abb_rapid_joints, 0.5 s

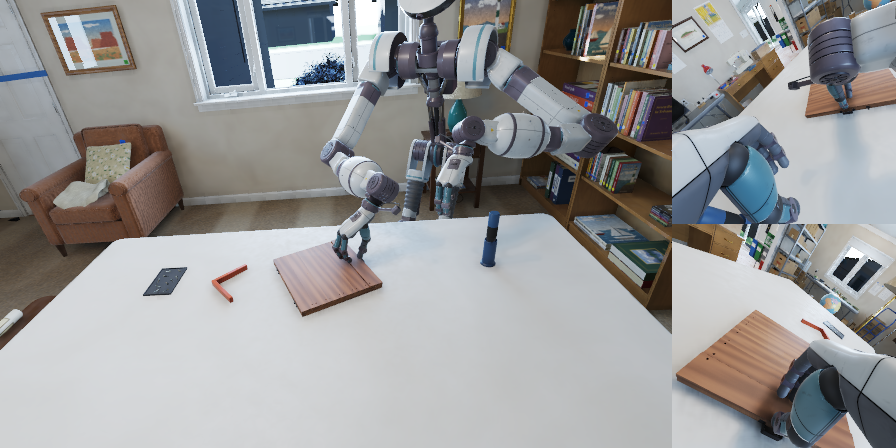R joints 62 12 -60 82 3 -97 88, 771 4 39, 3 -3 -100, 79 -61 4, 24, tips 22 37 152, 30 79 153, 6 85 154. L joints 40 59 -37 133 31 -80 55, 558 248 176, -1 -1 -100, -100 0 1, 46, tips 22 -24 153, 30 -91 154, 6 -92 155. Torso joints 515. Base. Camera 1666 562 760, -72 -50 -49, -53 85 -9
T_ROB_R: MoveAbsJ [61.8,12.2,-60.5,81.9,3.2,-96.7,87.9], vmax, fine, tool0;
T_ROB_R: g_MoveTo 24.2;
T_ROB_R: Set_thumb [21.9,37.4,152.0];
T_ROB_R: Set_index [30.0,79.2,153.4];
T_ROB_R: Set_middle [6.0,84.8,154.1];
T_ROB_L: MoveAbsJ [39.7,59.0,-36.5,132.6,31.3,-79.6,55.2], vmax, fine, tool0;
T_ROB_L: g_MoveTo 46.4;
T_ROB_L: Set_thumb [21.8,-24.5,153.1];
T_ROB_L: Set_index [29.8,-90.9,154.4];
T_ROB_L: Set_middle [5.5,-91.7,154.6];
Set_torso [514.5];
Set_base [0.0,0.0,0.0];

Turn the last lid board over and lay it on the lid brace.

T_ROB_R: MoveAbsJ [61.8,12.2,-60.4,81.9,3.2,-96.6,87.9], vmax, fine, tool0;
T_ROB_R: g_MoveTo 42.2;
T_ROB_R: Set_thumb [20.8,26.5,153.2];
T_ROB_R: Set_index [30.0,88.9,154.6];
T_ROB_R: Set_middle [6.0,87.4,154.0];
T_ROB_L: g_MoveTo 46.9;
T_ROB_L: Set_thumb [21.6,-24.6,153.1];
T_ROB_L: Set_index [29.8,-91.0,154.4];
T_ROB_L: Set_middle [5.4,-91.3,154.0];
